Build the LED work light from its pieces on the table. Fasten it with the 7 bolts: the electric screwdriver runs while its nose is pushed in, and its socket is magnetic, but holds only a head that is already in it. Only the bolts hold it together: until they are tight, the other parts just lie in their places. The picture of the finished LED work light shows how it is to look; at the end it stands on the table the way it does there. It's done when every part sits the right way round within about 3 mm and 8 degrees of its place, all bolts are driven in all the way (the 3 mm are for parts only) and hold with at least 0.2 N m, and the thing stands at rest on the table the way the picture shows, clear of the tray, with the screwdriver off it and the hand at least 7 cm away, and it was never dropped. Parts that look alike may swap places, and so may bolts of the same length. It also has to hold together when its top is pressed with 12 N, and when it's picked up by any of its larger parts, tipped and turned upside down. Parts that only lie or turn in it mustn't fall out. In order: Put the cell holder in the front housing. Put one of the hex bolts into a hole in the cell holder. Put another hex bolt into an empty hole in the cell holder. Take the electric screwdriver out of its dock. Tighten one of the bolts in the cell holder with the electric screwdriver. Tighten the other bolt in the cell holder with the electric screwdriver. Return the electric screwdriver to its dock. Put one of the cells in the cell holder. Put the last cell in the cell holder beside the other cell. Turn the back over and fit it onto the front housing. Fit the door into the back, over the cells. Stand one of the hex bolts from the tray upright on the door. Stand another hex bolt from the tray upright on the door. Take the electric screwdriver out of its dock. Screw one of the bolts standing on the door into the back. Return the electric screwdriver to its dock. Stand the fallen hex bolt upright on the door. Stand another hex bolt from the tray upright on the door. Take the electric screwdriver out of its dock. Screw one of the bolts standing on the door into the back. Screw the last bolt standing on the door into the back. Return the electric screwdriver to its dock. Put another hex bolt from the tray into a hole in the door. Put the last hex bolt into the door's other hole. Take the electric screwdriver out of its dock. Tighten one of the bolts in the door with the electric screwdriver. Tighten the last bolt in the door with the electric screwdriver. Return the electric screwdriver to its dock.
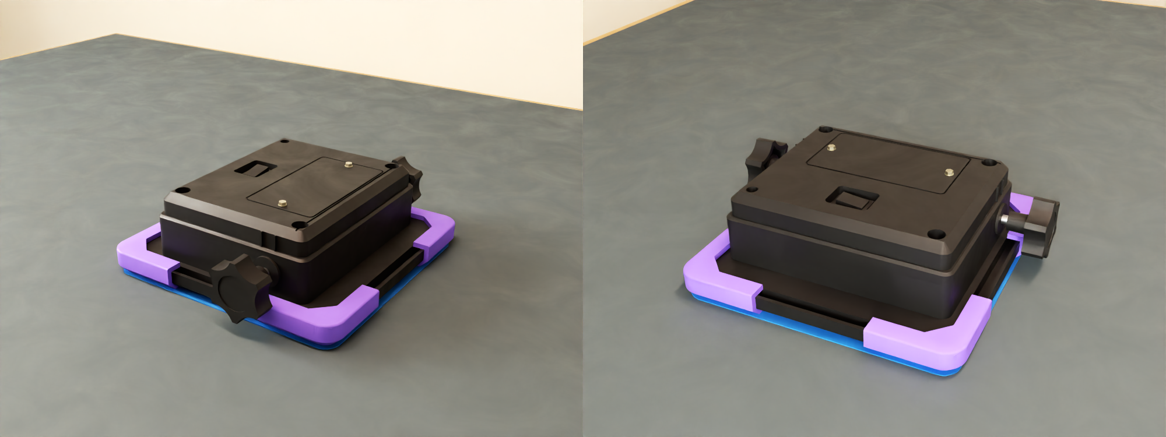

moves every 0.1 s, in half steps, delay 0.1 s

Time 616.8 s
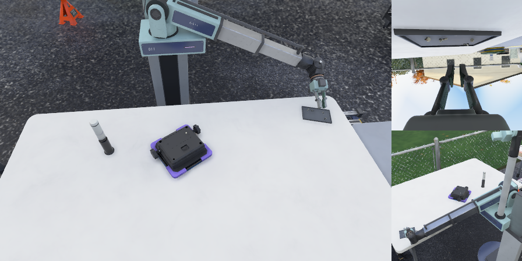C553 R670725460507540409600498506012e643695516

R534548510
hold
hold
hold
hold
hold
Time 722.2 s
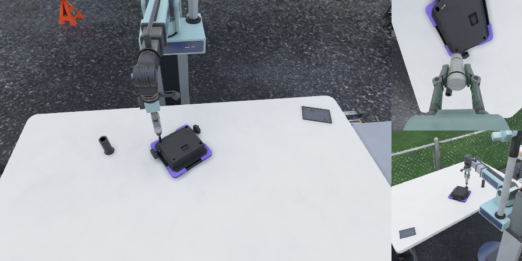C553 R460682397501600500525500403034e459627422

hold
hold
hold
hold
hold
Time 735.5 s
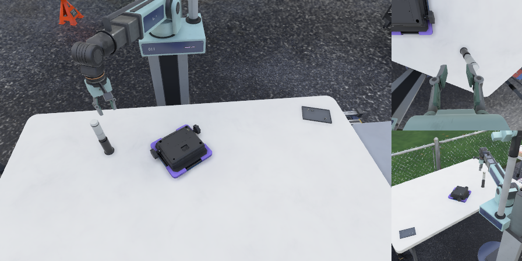C553 R418667399496599491415492448037e425614429

R580510515490590489494
R581512512492590488500
R584514513493590486494
R581516512493590486500
R580518515494590483493
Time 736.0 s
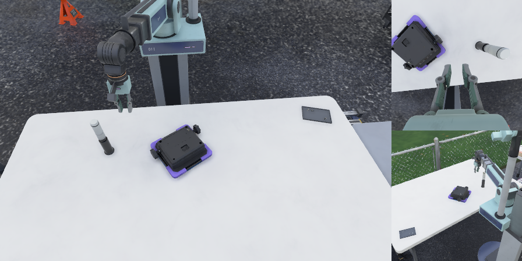C553 R435669402497599487401498510025e439617434

R580522515494590483500
R582524514496590482494
R582526514496590482500
R582526514498590481500
R582528514499590480500
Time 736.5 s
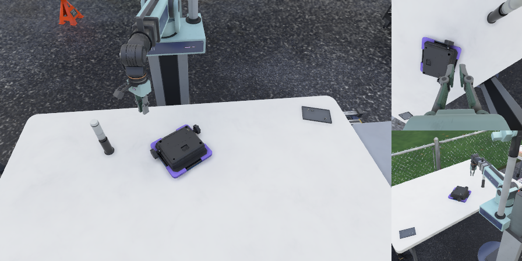C553 R451674405499599484427510568012e453621439

R583532516499590480500
R583536516502590481500
R583538516502590481500
R582540514505590482500
R582546514505590482500
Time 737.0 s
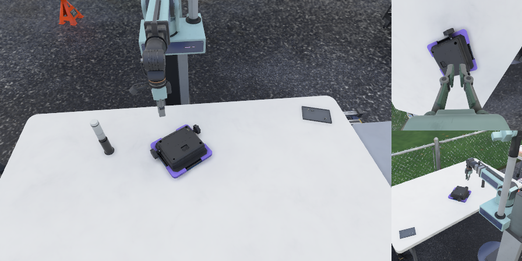C553 R468681408501599485484515598012e465627442

R582552514507590483500
R582560514508590485500
R583572516511590486500
R580584515513588490500
R571600515515580495500
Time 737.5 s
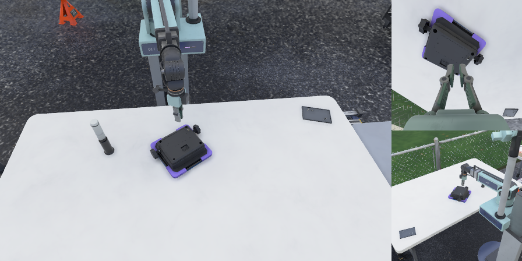C553 R487697411503600491552507585012e479638441

R559606512517566499500
R539598508518544500500
R522578505513526500500
R508546503
R504522503504504500500
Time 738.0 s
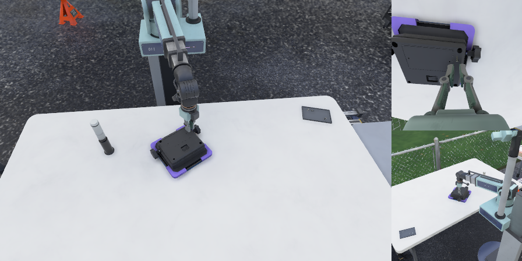C553 R494713412501600500572500569012e487653437

hold
hold
hold
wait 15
R498508501
R498518501500498500500
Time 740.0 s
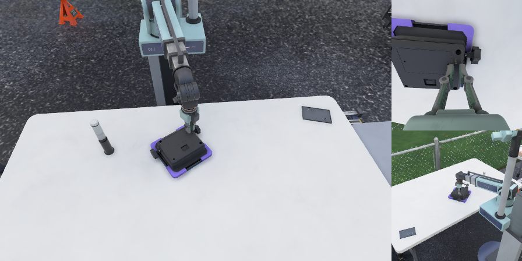C553 R494714412501600500573499569012e487653436

R498522501
R498516501
hold
R499502498
hold
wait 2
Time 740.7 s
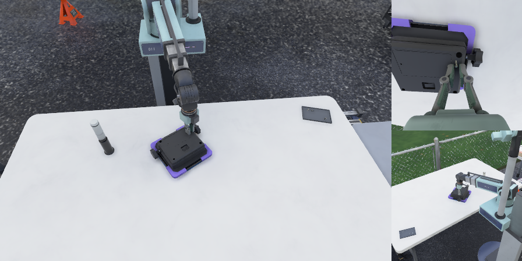C553 R493717412501600500572499569011e487656436

hold
R500502500500500500495
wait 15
R500500500
R500482500
R498460501
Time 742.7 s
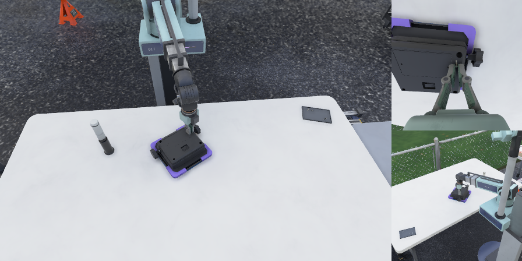C553 R493717412501600500572499569006e487655436

R483454497500498491500
R465468492503494479500
R463486491508484461500
R474496492509470445500
R489500496505462431500
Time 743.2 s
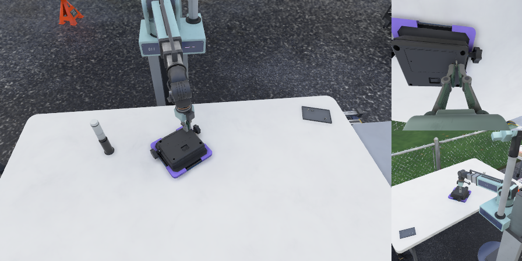C553 R489711411519598505565484574006e474651434

R496500497498460426500
R497500499490462423500
R497500499483466422500
R496500497474470422500
R496500497467476422500
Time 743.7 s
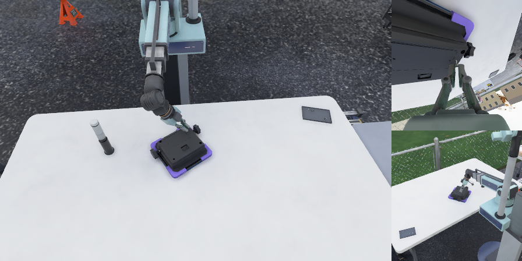C553 R488711411565575509527465590006e452662430

R496500497461482423500
R496502495458488425500
R496504495454494431500
R494506496455500437500
R496508495461504450500
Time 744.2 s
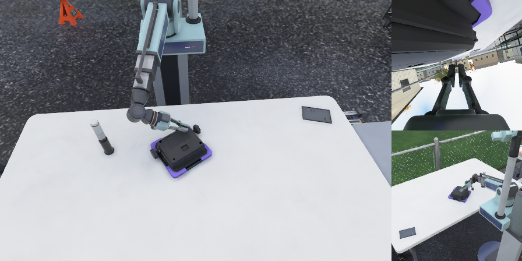C553 R487711410594534500505486599006e438682434

R496512497470506461500
R496510497480506476500
R497508499
R500502500
hold
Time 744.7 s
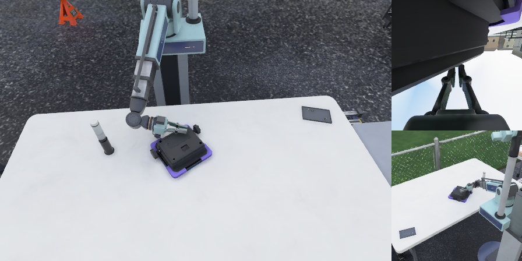C553 R487713410598516493507500600006e435692436

hold
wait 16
R500502500
R500508500
R500516500503500501500
R500516500
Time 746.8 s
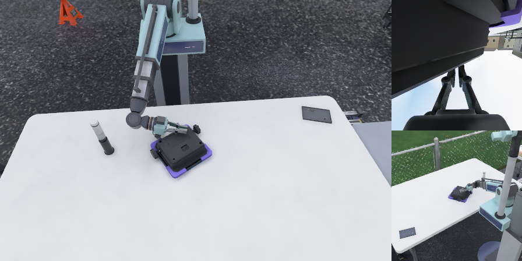C553 R487714410598516493507500600006e435693436

hold
hold
hold
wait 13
R500502500499500498500
R500504500496500497500
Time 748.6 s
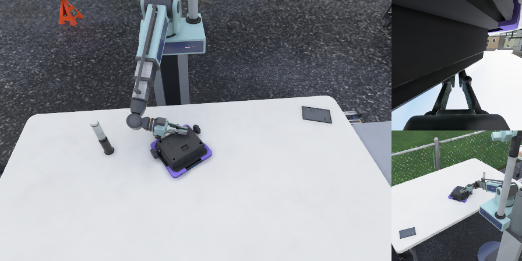C553 R487715410598517493507498600006e435694436

R500506500
hold
hold
hold
hold
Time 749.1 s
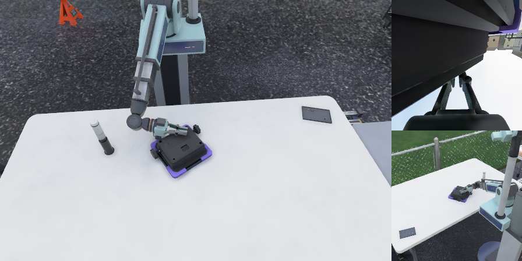C553 R487716410599516493507500600006e435695436

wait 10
R500500500500500500505
hold
hold
hold
hold
hold
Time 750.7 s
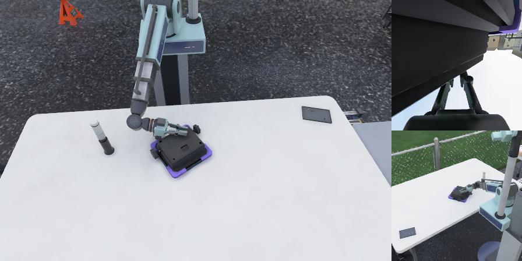C553 R487716410599516493507500600011e435695436

hold
hold
hold
hold
hold
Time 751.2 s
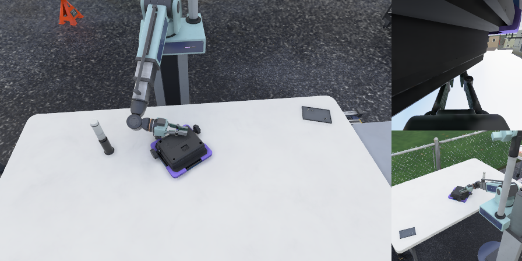C553 R487716410599516493507500600011e435695436

hold
hold
hold
hold
hold
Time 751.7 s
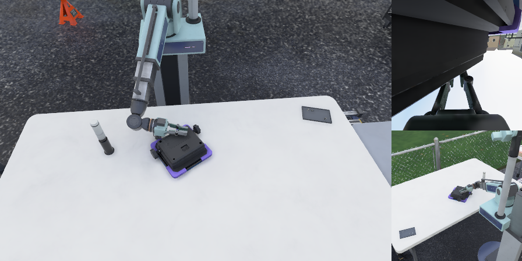C553 R487716410599516493507500600011e435695436

hold
hold
hold
hold
hold
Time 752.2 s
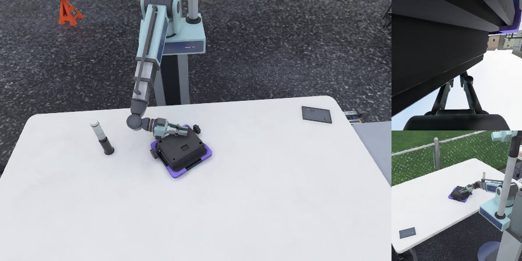C553 R487716410599516493507500600011e435695436

hold
hold
hold
hold
hold
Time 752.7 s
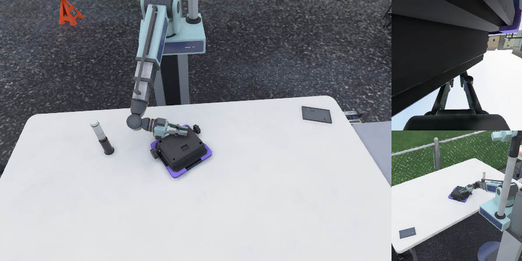C553 R487716410599516493507500600011e435695436

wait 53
R500486500
R500464500
R519446507
R552440515497498504500
R586448528499496507500
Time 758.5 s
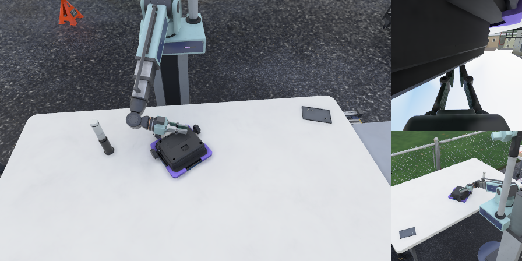C553 R488710410598516493507500600011e437689437

R612462535500496509500
R624476541500496509500
R629484543502494508500
R632488544502494508500
R632492544502494508500
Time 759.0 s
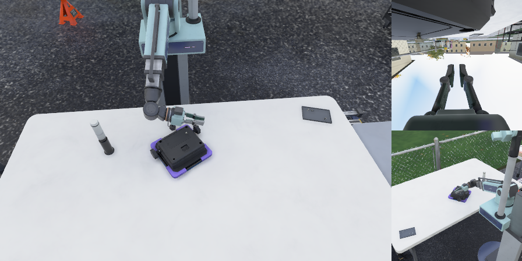C553 R515703418597523497503500600011e459680443

R632496544501494506500
R632500544501494506500
R632502544499494507500
R632504544499492507500
R632504544499492507500
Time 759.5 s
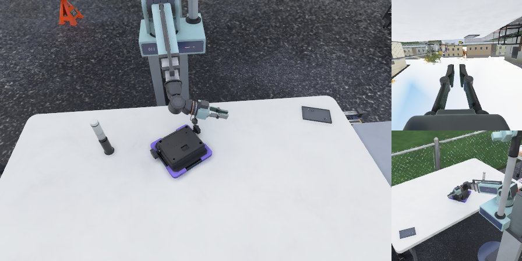C553 R539703426596527501499500600011e481677449

R633506541
R633508541500494504500
R632508544500496504500
R632510544498496505500
R632512544498496505500
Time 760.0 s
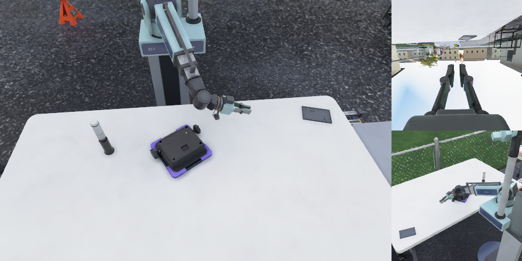C553 R567704435595531505494500600011e505677454

R631514542
R631516542499498503500
R631516542499498503500
R631518542
R630520540499500503500
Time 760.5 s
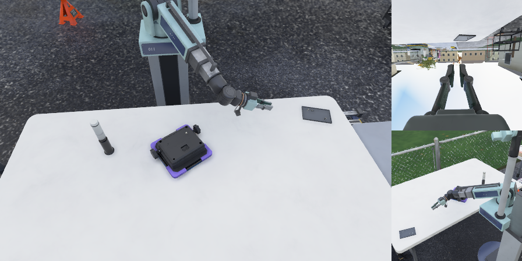C553 R594707444594534507492501600011e528679459

R630522540
R630522540499502503500
R632526539
R632528539499502503500
R630532540501504502500
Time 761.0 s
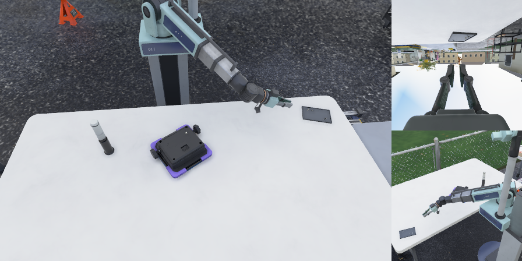C553 R621711452593536506493502600011e553683465

R627536539501504502500
R625540540501506502500
R620548538501506502500
R610558536502506504500
R590564530503504505500
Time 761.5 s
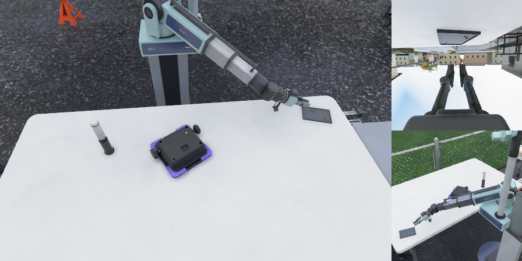C553 R647720460593537503496501600011e577690471

R564568523503504505500
R537556513
R517536507
R505514502499500503500
hold
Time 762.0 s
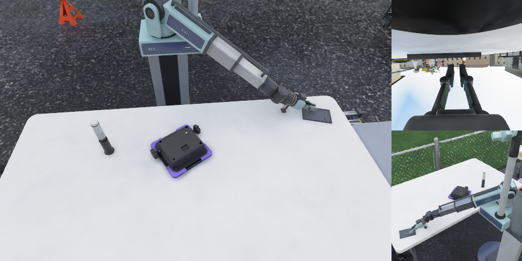C553 R658731463592540502498500600011e586698474

R500500500
hold
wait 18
R500502500
R500510500500498500500
R500520500500496500500
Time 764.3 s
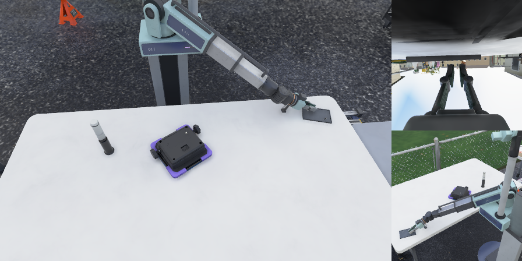C553 R658731463591541502498500600011e586698474

R500524500
hold
hold
hold
hold
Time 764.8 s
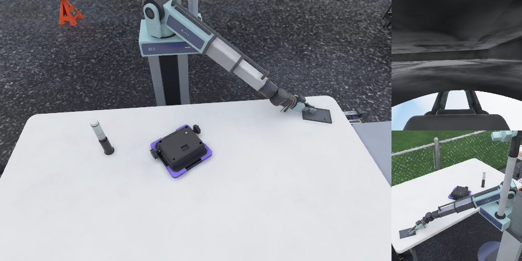C553 R658734463591541503496500600011e586701473

hold
hold
hold
R500500500500500500495
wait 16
R500482500
R499458498
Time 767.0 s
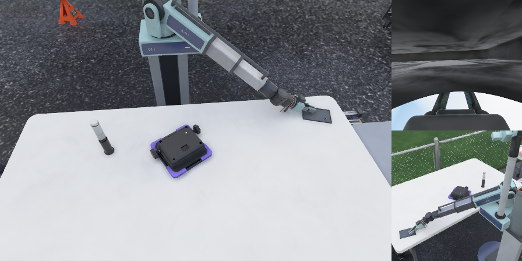C553 R658734463591541503496500600006e586701473

R479432492491496500500
R451418481479492499500
R418420468467488500500
R393434460460486504500
R379448456457484507500
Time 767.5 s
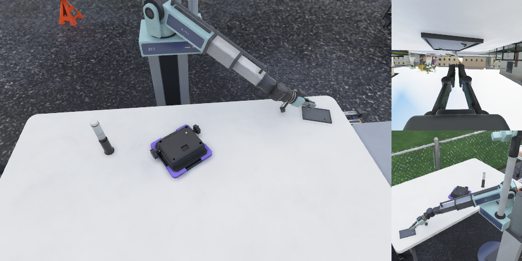C553 R650720460591541502492512599006e576687471

R372458455454482511500
R371466453455482513500
R369472452454482515500
R367476453455484517500
R367480453455484517500
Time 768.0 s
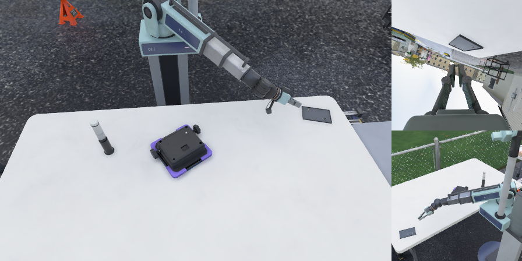C553 R623712450587549499478541588006e552676466

R365482454456484519500
R367482453457484521500
R366484451459484522500
R366486451460484523500
R366488451461484525500
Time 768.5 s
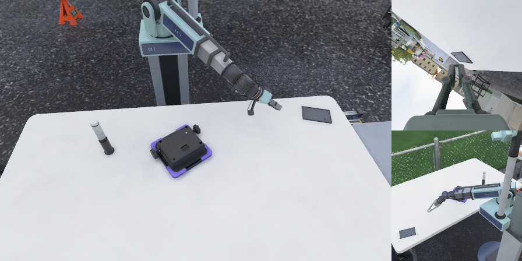C553 R592708440579560492459563566006e530667463

R367490453462484527500
R365490454463484529500
R366494451465484530500
R363496450466484532500
R365496449468484531500
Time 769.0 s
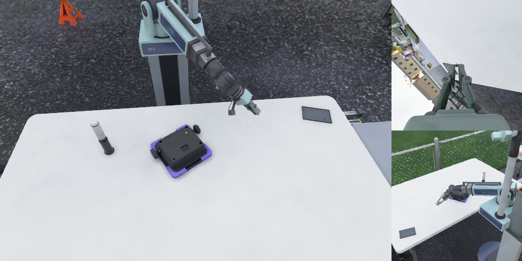C553 R564706430568572483440567543006e512660461

R365496449469484533500
R366496451472484533500
R363498450475486536500
R363500450478486537500
R362500448479486539500
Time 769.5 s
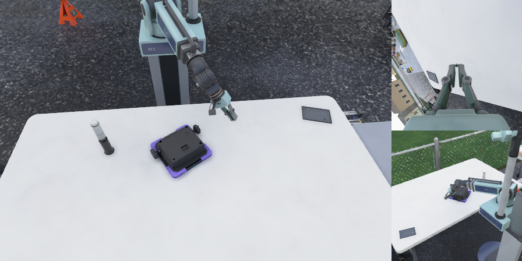C553 R538706421554581476423559524006e495654457

R362502448480484538500
R362502448483484539500
R361504451486484540500
R361506451488484541500
R361508451493484541500
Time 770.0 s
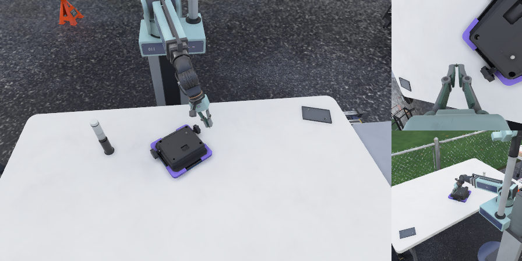C553 R506706410532590470407535506006e481651452

R363512450496484542500
R363516450498484543500
R370520451502484541500
R378524454505486538500
R402528462507488530500
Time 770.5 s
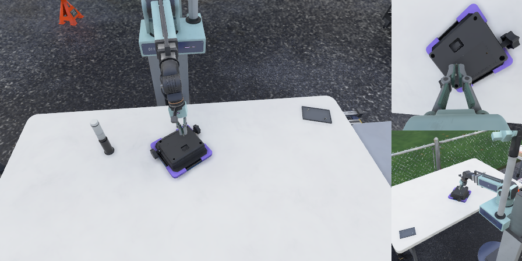C553 R481709402511595471401510495006e470651442

R427530473509492523500
R456526483
R478516491503498507500
hold
hold
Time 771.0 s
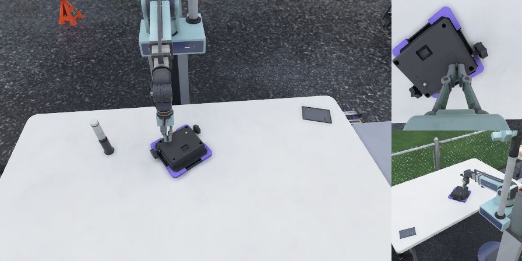C553 R469714397500597476400498490006e466654436

hold
hold
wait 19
R500504500
R501512502503500501500
R501516502504500500500
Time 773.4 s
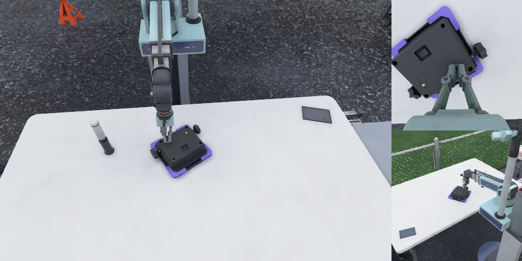C553 R469715398500597477400498490006e466655436

R501514502
hold
hold
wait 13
R500500500500500500505
hold
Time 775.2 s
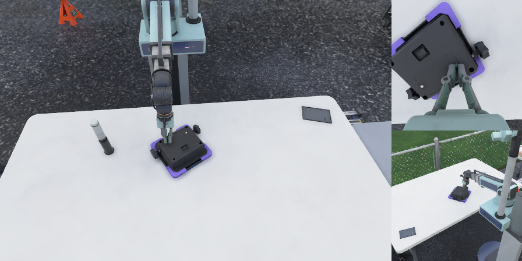C553 R469716398500598478400498490006e466656435

hold
hold
hold
hold
hold
